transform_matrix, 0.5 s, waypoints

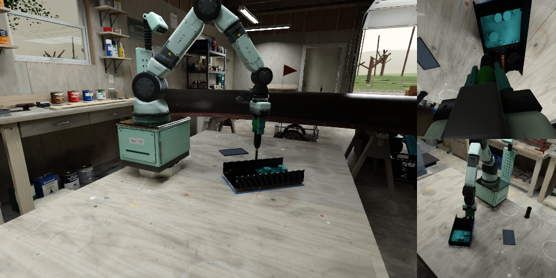R 412 153 202, 0 0 -100, 64 -77 0, 36. Camera 613 -800 418, -40 88 -26, 91 42 1
matrix: 0.772 0.635 0.001 0.412 0.635 -0.772 0.001 0.153 0.001 0.000 -1.000 0.202; gripper: 0.036

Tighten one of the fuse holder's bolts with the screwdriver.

matrix: 0.778 0.628 -0.017 0.426 0.628 -0.779 -0.005 0.125 -0.016 -0.007 -1.000 0.231; gripper: 0.001
